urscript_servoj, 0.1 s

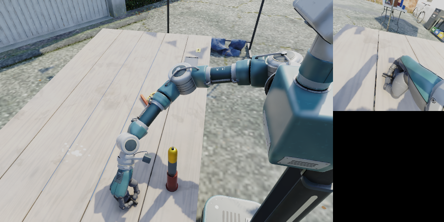R joints 72 11 -104 69 116 -37 -23, 497 166 762, -34 13 -93, 37 93 0, 0, tips 18 34 107, 19 55 108, 7 44 68, -10 41 61, -21 40 55. Torso joints 670. Base. Camera 304 472 1538, 15 -71 -69, -98 -20 -1
servoj([1.2614, 0.1984, -1.8137, 1.2074, 2.0177, -0.6373, -0.3968])
rq_move(255)
set_thumb([0.018, 0.034, 0.107])
set_index([0.019, 0.055, 0.108])
set_middle([0.007, 0.044, 0.068])
set_ring([-0.010, 0.041, 0.061])
set_little([-0.021, 0.040, 0.055])
set_torso([0.670])
set_base([0.000, 0.000, 0.0000])

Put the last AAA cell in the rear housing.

servoj([1.2876, 0.2114, -1.8135, 1.2418, 2.0099, -0.6418, -0.3636])
set_thumb([0.018, 0.037, 0.106])
set_index([0.019, 0.052, 0.106])
set_middle([0.007, 0.044, 0.069])
set_base([0.000, 0.000, 0.0001])
